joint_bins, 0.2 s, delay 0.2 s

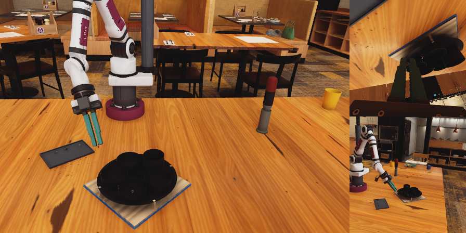R joints 26 29 132 92 35 -131, 392 -66 89, 55 26 -80, -7 96 27, 6. Camera 1101 59 519, -89 13 -44, 13 99 4

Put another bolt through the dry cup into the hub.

112 125 119 91 112 136 0
